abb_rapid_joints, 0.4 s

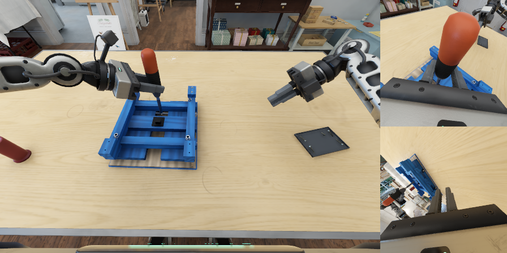R joints 49 46 -31 67 -78 102 25, 487 -279 117, -11 73 -68, -26 -68 -69, 12. L joints 98 60 -111 115 -72 17 -22, 482 100 183, 43 -76 -49, -87 -49 0, 36. Torso joints 346. Base. Head 0 52. Camera 115 0 452, 61 0 -79, 0 -100 0
T_ROB_R: MoveAbsJ [49.5,45.9,-31.3,66.8,-77.6,101.5,25.4], vmax, fine, tool0;
T_ROB_R: g_MoveTo 11.7;
T_ROB_L: MoveAbsJ [98.4,60.5,-111.0,115.1,-72.1,16.6,-22.3], vmax, fine, tool0;
T_ROB_L: g_MoveTo 36.0;
Set_torso [346.3];
Set_base [0.0,0.0,0.0];
Set_head [0.1,52.1];

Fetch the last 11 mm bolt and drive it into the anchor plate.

T_ROB_R: MoveAbsJ [50.6,51.7,-35.3,69.7,-82.0,101.3,56.2], vmax, fine, tool0;
T_ROB_L: MoveAbsJ [98.1,60.4,-111.1,115.0,-72.3,16.2,-22.3], vmax, fine, tool0;
T_ROB_L: g_MoveTo 26.2;
